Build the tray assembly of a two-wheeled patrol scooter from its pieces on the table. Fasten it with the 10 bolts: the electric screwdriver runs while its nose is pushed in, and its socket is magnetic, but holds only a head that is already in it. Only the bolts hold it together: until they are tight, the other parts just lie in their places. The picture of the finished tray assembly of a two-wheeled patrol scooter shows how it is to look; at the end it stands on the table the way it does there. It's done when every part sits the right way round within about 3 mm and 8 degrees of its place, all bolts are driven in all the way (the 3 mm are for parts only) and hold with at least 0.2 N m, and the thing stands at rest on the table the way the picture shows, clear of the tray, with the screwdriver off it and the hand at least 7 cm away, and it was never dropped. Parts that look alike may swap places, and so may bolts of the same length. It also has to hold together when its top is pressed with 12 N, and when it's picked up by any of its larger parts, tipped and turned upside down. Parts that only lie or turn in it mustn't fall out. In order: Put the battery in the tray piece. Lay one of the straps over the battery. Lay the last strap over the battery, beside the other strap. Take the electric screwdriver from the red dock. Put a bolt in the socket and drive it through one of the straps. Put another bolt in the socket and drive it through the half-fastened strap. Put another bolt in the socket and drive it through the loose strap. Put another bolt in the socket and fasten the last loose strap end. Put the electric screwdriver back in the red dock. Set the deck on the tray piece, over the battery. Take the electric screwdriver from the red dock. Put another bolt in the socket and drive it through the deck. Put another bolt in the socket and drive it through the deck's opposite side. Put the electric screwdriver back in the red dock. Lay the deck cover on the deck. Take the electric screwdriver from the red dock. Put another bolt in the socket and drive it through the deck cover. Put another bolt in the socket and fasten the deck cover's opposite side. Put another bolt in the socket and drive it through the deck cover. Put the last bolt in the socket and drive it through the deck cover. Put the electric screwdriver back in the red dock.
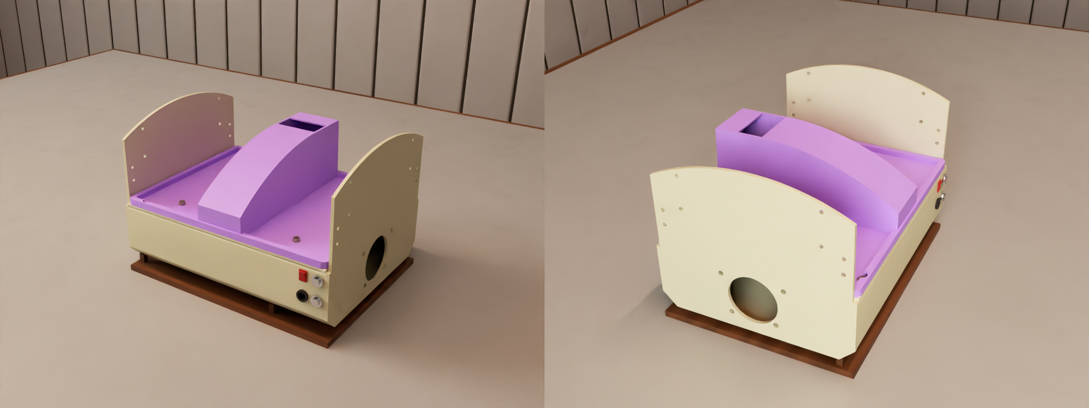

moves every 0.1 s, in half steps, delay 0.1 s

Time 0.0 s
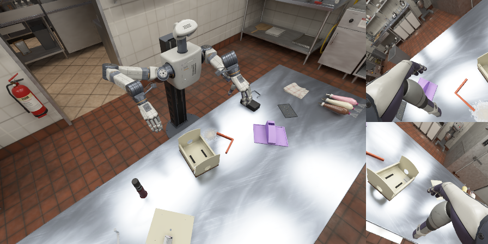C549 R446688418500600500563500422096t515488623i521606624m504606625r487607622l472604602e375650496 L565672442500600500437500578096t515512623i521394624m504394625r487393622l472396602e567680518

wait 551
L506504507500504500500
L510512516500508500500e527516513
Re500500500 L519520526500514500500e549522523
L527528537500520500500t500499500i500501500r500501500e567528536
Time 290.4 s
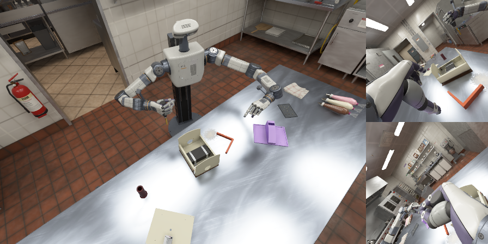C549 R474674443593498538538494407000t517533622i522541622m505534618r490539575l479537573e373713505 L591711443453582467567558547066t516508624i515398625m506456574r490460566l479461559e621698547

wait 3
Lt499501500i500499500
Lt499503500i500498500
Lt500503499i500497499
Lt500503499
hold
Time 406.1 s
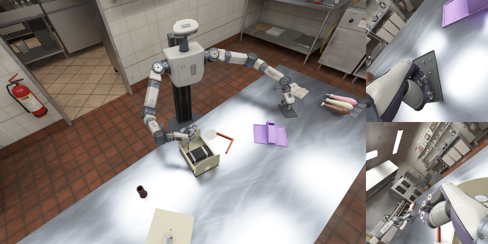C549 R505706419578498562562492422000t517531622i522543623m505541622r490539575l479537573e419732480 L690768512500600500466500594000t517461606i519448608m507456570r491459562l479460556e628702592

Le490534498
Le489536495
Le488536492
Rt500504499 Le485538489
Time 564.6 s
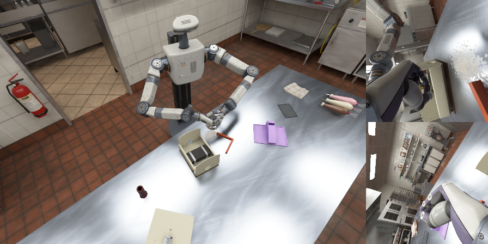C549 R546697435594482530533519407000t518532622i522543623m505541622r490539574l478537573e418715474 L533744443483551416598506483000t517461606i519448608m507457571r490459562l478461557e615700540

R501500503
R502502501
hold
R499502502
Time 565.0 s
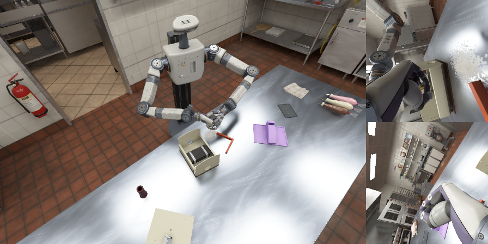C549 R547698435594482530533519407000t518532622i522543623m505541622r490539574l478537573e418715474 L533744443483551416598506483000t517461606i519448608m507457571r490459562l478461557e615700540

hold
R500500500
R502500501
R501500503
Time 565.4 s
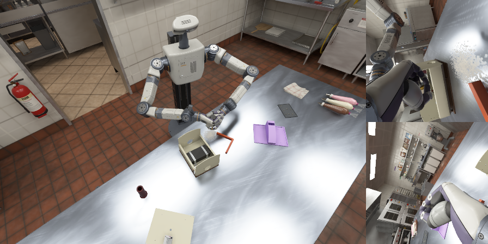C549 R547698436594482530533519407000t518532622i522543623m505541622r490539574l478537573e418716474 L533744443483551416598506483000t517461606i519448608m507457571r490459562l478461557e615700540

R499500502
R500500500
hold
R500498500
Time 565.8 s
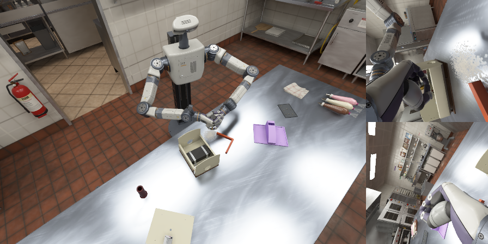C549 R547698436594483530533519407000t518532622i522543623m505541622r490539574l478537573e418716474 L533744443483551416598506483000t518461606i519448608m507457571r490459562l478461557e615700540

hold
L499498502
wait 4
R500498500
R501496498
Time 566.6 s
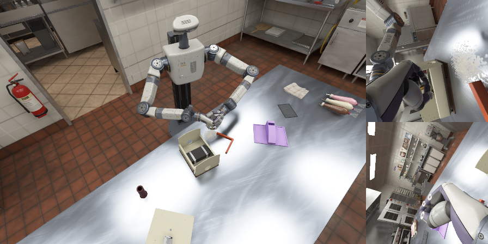C549 R547698436594482530533519407000t518532622i522543623m505541622r490539574l478537573e418716474 L533744443483551416598506483000t518461606i519448608m507457571r490459562l478461557e615700540

R499494497
hold
R499492497
R499490497
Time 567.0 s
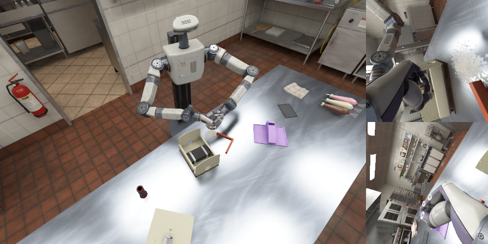C549 R547697435594482530533519408000t518532622i522543623m505541622r490539574l478537573e418715474 L533744443483551416598506483000t517461606i519448608m507457571r490459562l478461557e615700540

R499490497
R500490500
R500490500 L500502500
R498492499
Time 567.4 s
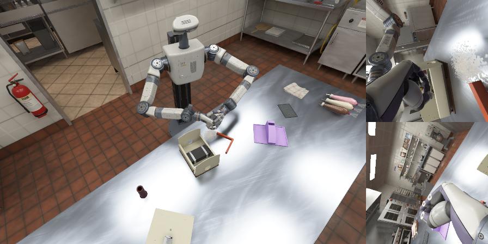C549 R547695435594482530533519407000t518532622i522543623m505541622r490539574l478537573e418714473 L533744443483551416598506483000t517461606i519449607m507457571r490459562l478461557e615700540

L500500500
hold
hold
hold
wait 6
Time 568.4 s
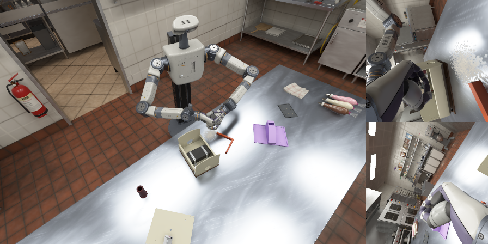C549 R546695434594482530533519407000t518532622i522543623m505541622r490539574l478537573e418713473 L533744443483551416598506483000t517461606i519449607m507457571r490459562l478461557e615700540

hold
hold
hold
hold
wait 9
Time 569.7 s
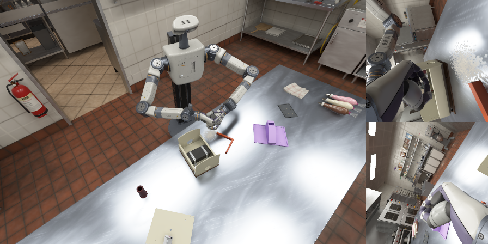C549 R546695434594482530533519407000t518532622i522543623m505541622r490539574l478537573e418713473 L533744443483551416598506483000t517461606i519449607m507457571r490459562l478461557e615700540

hold
hold
hold
hold
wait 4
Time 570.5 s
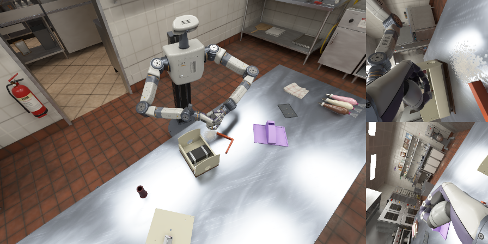C549 R546695434594482530533519407000t518532622i522543623m505541622r490539574l478537573e418713473 L533744443483551416598506483000t517461606i519449607m507457571r490459562l478461557e615700540

hold
hold
Ri499498499
hold
hold
Ri499497499
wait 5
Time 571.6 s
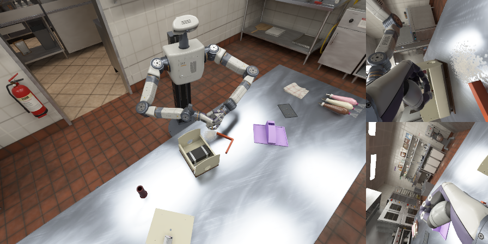C549 R546695434594482530533519407000t518532622i522544623m505541622r490539574l478537573e418713473 L533744443483551416598506483000t517461606i519449607m507457571r490459562l478461557e615700540

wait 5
Ri499496498
hold
hold
hold
R500496500 L501500503t501497499i501503499m500499499
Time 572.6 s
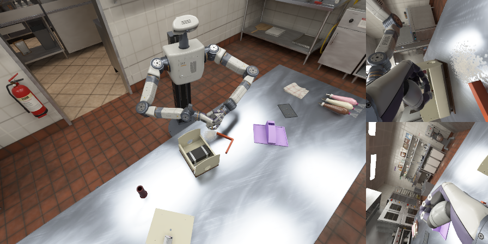C549 R546695434594482530533519407000t518532622i523543623m505541622r490539574l478537573e418713473 L533744443483551416598506483000t517461606i519449607m507457571r490459562l478461557e615700540

R500492500 L501500507t501494497i501505497m500500497r500499498l501499498
R501488498 L501500512498500499500t501496498i501503498m500500498
R497484496499502502500 L501500516495500496500t500499499i500498499m500500501r500500501l501500501
R495480496499506502500 L504502515488500492500t500505500i499492500m500501504r500502504l500500503
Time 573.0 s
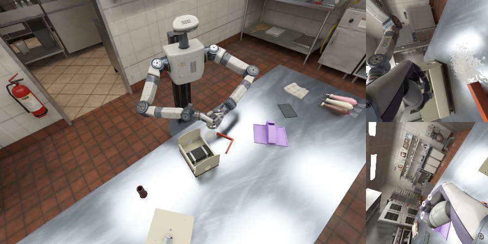C549 R546693434594483530533519407000t518532622i523543623m505541622r490539574l478537573e418712472 L534744445483550415598505483000t518460606i520450607m507457568r490458560l479460555e615700541

R492478494498512504500 L505500513480500486500t500507501i499490501m499500506
R487482490497518505500 L506500507472502480500i499492501r500501503l500500502
R482486487497522505500 L504500502466504478500i499496501m500499502r500500502
R478488485497528505500 L505504498462504473500
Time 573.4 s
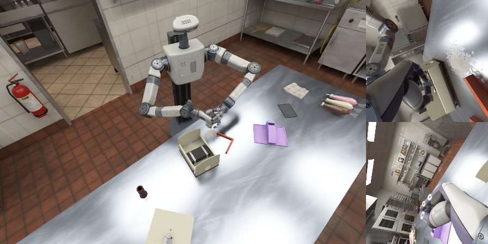C549 R544690432597485520523518404000t518532622i523543623m505541622r490539574l478537572e420719475 L535744446487537408598490483003t518466606i519440607m506457574r490460565l479460558e617694541

R475490482497532505500 L511502492455504468500l500501501
R474492481497536505500 L512504488452506466500
R475494484497538505500 L512506488451508468500
R476496484497540507500 L512506488449510467500
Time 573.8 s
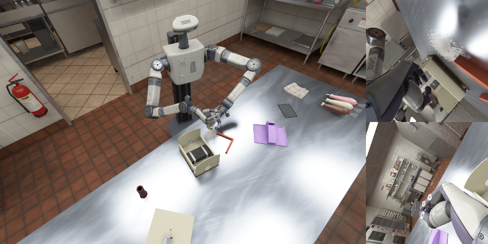C549 R538688427599489496498517401000t518532622i523543623m505541622r490539574l478537572e427731483 L537743444488507401592463486004t518467607i518439608m507456574r490460566l478461559e615682534

R475498482497540507500 L511504485450514465500
R475498482497540507500 L509502485452516466500e495526497
R475498484497540507500 L512502484452516466500
R476498484497540507500 L515502483454518467500e494526499
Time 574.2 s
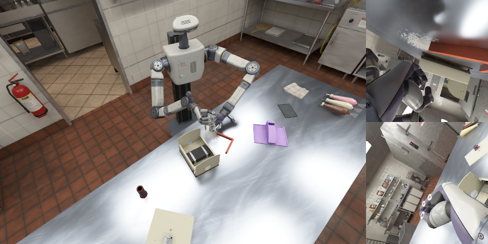C549 R532688421594494467468513406000t518532622i523543623m505541622r490539574l478537572e436739489 L539743441475474407578437496004t518467607i518439608m507456574r490460566l478461559e613687533

R479496484495540506500e537504511 L515502483454522465500e492522498
R480498482497538507500e525494494 L513502482457522464500e490516493
R480498482497538507500e519486483 L511502481458524463500
R478496481497540507500e519480478 L512500479458526463500e486504482
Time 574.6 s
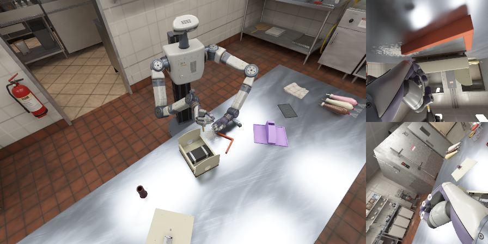C549 R526688416581497442442509419000t518532622i523543623m505541622r490539574l478537572e444741492 L541742438452455425560420510004t518467607i518439608m507456574r490460566l478461559e612691532

R479498479497540507500 L514496480461526462500
R481498480497538507500e537490493 L515496483463526461500e486496482
R482502483497538507500 L516492481464526459500e488494483
R479506484497540507500e539490496 L514492480467526458500
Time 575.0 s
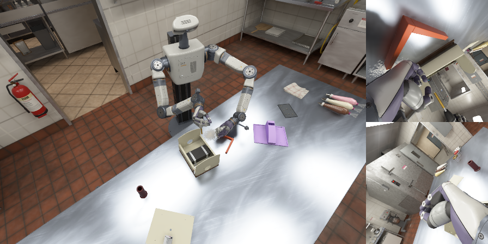C549 R520688411561497421421503439000t518532622i523543623m505541622r490539574l478537572e449738489 L543742435425455451538411525004t518467607i518439608m507456574r490460566l478461559e608691528

R483514485498540508500 L512490479468528456500e482484478
R486518487498538508500 L509492480470528455500
R490526489497538505500 L513494482472526451500e483480479
R494530490497536505500 L512488479472524451500
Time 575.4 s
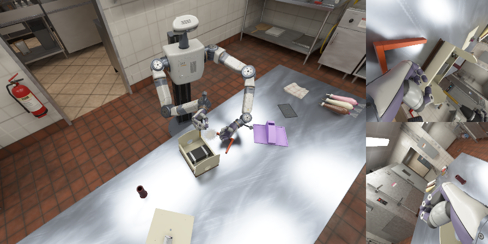C549 R516692407536498407407497465000t518532622i523543623m505541622r490539574l478537572e457736489 L545741431406475478514410541004t518467607i518439608m507456574r490460566l478461559e604688523

R494532493497532505500 L509488480473524450500e486468482
R494532493500524504500e524492500 L504488482476524449500
R494536493501516503500 L506488483478520448500e487458485
R495536497500510500500e507498508 L506486483477520445500e489458490
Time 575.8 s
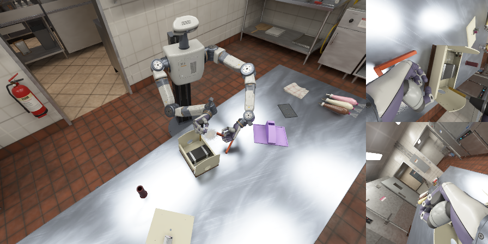C549 R513699405515496401401493485000t518532622i523543623m505541622r490539574l478537572e464735489 L547740428401510497490419558004t518467607i518439608m507456574r490460566l478461559e601680519

R498540499502506501500 L504490486479518446500
R502532501 L503484484478516443500e482440487
R498538504 L503494488480514444500e482450491
R497532501 L503488484480512444500e474442490
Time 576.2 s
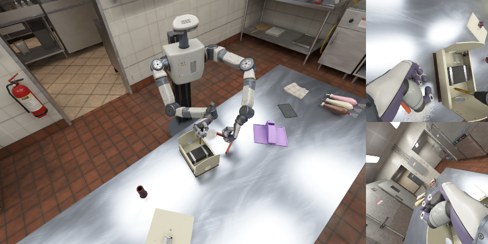C549 R513707405511496401401493489000t518532622i523543623m505541622r490539574l478537572e465735491 L548739425413549505469438572004t518467607i518439608m507456574r490460566l478461559e598670516

R498532499 L501494487482508445500e467436486
R501522498 L499490488482508449500e460434486
R500522500503500499500 L500492491483506452500e453440487
R500518500t502504499 L502494492486504456500e450446488
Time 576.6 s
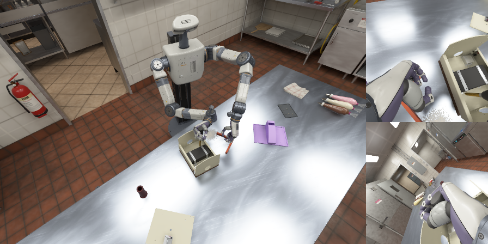C549 R513714405511496401401493489000t518532622i523543623m505541622r490539574l478537572e464737493 L550739422439579501455464582004t518467607i518439608m507456574r490460566l478461559e591657514

R501512498 L501494494488502464500e454456489
R501506498 L500496496490502473500
L501498498493502481500e471478495
L503496499494500489500
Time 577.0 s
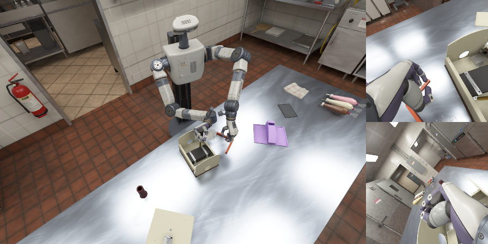C549 R513716404511497401401493489000t518532622i523543623m505541622r490539574l478537572e464738493 L551738420460591495450483585004t518467607i518439608m507456574r490460566l478461559e581648511

L502500501498500495500
hold
L500500500
hold
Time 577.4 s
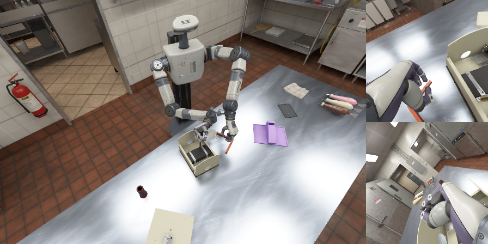C549 R513716404511497401401493489000t518532622i523543623m505541622r490539574l478537572e464738493 L551738420463593493450486585004t518467607i518439608m507456574r490460566l478461559e579646511

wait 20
Rt501503499
hold
hold
Rt501504500
hold
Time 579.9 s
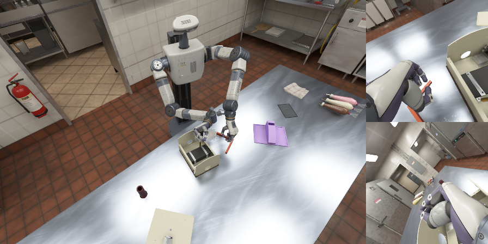C549 R513716404511497401401493489000t518532622i523543623m505541622r490539574l478537572e464738493 L551738420463593493450486585004t518467607i518439608m507456574r490460566l478461559e579646511

hold
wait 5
R501500498
R502500496
R504500495
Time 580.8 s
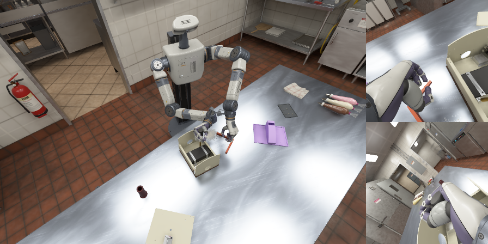C549 R513716404511497401401493489000t518531623i523543623m505541622r490539574l478537572e464738493 L551738420463593493450486585004t518467607i518439608m507456574r490460566l478461559e579646511

hold
hold
hold
hold
hold
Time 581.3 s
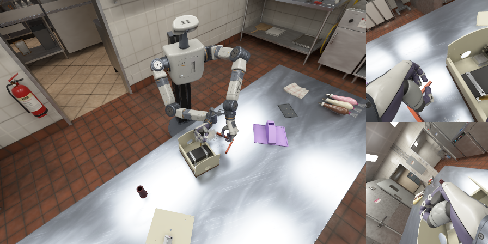C549 R513716403511497401401493489000t518531623i523543623m505541622r490539574l478537572e465738493 L551738420463593493450486585004t518467607i518439608m507456574r490460566l478461559e579646511

hold
hold
hold
hold
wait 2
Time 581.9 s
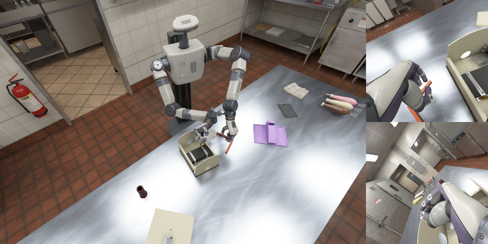C549 R513716403511497401401493489000t518531623i523543623m505541622r490539574l478537572e465738493 L551738420463593493450486585004t518467607i518439608m507456574r490460566l478461559e579646511

hold
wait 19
Ri499498499
R500500500
R500502500
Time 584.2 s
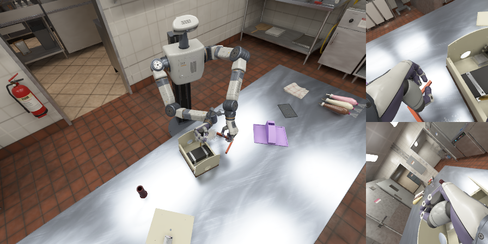C549 R513716403511497401401493489000t518532623i523543623m505541622r490539574l478537572e465738493 L551738420463593493450486585004t518467607i518439608m507456574r490460566l478461559e579646511

R500502500
R500502500
hold
R499502502t500504499
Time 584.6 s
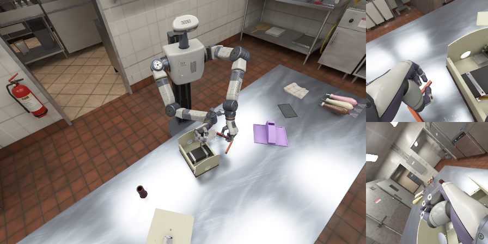C549 R513717403511497401401493489000t518532623i523543623m505541622r490539574l478537572e465738493 L551738420463593493450486585004t518467607i518439608m507456574r490460566l478461559e579646511

hold
R500500500
Rt501504499
R502500501
Ri498497499
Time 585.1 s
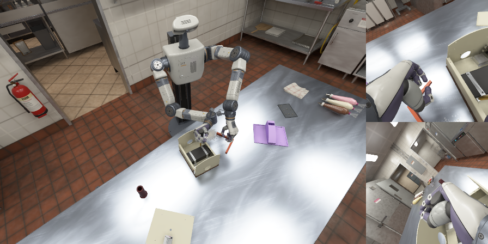C549 R513718403511497401401493489000t518532622i523543623m505541622r490539574l478537572e465738493 L551738420463593493450486585004t518467607i518439608m507456574r490460566l478461559e579646511

R501500503
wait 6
Rt501503499
hold
hold
hold
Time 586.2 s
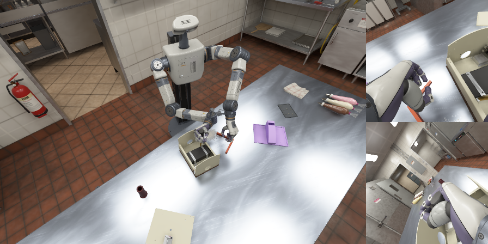C549 R514718404511497401401493489000t517532622i522544623m505541622r490539574l478537572e465738493 L551738420463593493450486585004t518467607i518439608m507456574r490460566l478461559e579646511

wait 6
Rt500503499
hold
hold
hold
hold
Rt500503500
hold
hold
hold
Rt501504499
hold
hold
hold
hold
R500500500
hold
R502500501
R501502503
R499502502
hold
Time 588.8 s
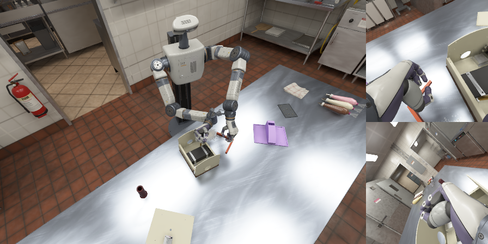C549 R514718404511497401401493489000t517532622i522544623m505541622r490539574l478537572e465738494 L551738420463593493450486585004t518467607i518439608m507456574r490460566l478461559e579646511

R498500499
R498502499
hold
hold
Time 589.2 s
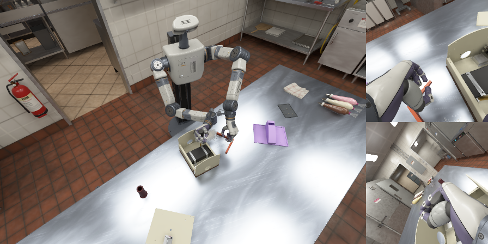C549 R513719404511497401401493489000t517532622i522544623m505541622r490539574l478537572e465738494 L551738420463593493450486585004t518467607i518439608m507456574r490460566l478461559e579646511

R500502500
hold
hold
hold
hold
hold
Rt500503499
hold
Rt500503500
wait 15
Rt500504499
hold
hold
hold
hold
hold
hold
hold
hold
R500500500
hold
hold
R501500503
hold
R501500503
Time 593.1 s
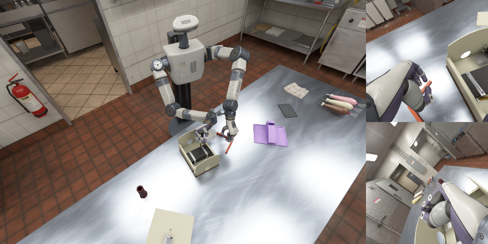C549 R513719404511497401401493489000t517532622i522544623m505541622r490539574l478537572e465738494 L551738420463593493450486585004t518467607i518439608m507456574r490460566l478461559e579646511

R501498503
hold
R502498501
hold
R501498498
R499498497
hold
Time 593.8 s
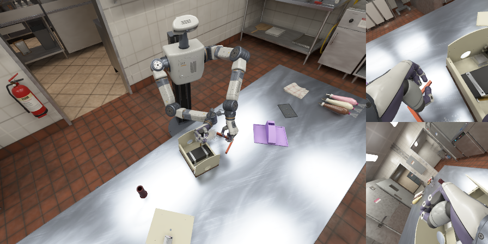C549 R514719404511497401401493489000t517532622i522544623m505541622r490539574l478538572e465738494 L551738420463593493450486585004t518467607i518439608m507456574r490460566l478461559e579646511

R498498499
hold
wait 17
Ri499496498
hold
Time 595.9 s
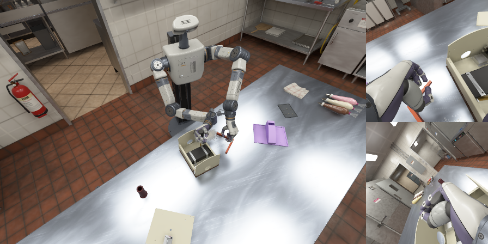C549 R513719404511497401401493489000t517532622i522544623m505541622r490539574l478537572e465738494 L551738420463593493450486585004t518467607i518439608m507456574r490460566l478461559e579646511

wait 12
R500500500
hold
R501500503
R501502503
hold
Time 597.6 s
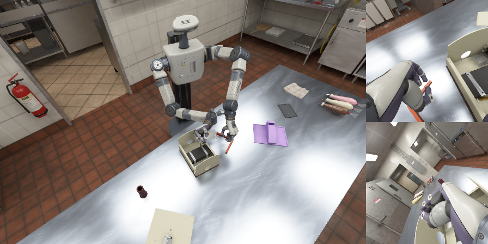C549 R513719404511497401401493489000t517532622i522543623m505541622r490539574l478538572e465738494 L551738420463593493450486585004t518467607i518439608m507456574r490460566l478461559e579646511

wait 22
Rt501504499
hold
hold
hold
hold
hold
hold
hold
hold
hold
hold
hold
hold
hold
hold
hold
hold
hold
hold
hold
R500504500
R501506498i499497499
R501508498
R501508498t501503500
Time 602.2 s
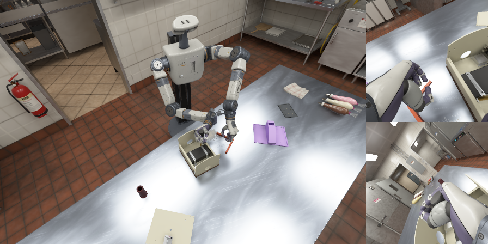C549 R514719404511497401401493489000t517532622i522543623m505541622r490539574l478538572e465738494 L551738420463593493450486585004t518467607i518439608m507456574r490460566l478461559e579646511

R499508497
R499510497
hold
R498510499t500504499
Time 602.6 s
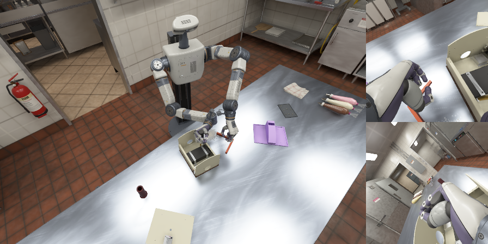C549 R514720403511498401401493489000t517531623i522543623m505541622r490539574l479538572e465738494 L551738420463593493450486585004t518467607i518439608m507456574r490460566l478461559e579646511

R498510499
hold
R500510500
R498512499
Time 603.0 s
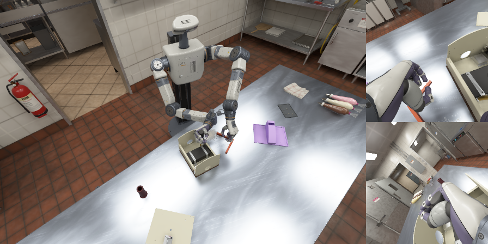C549 R513720403511498401401493489000t517532623i522543623m505541622r490539574l479538572e465738494 L551738420463593493450486585004t518467607i518439608m507456574r490460566l478461559e579646511

hold
hold
R501512498
hold
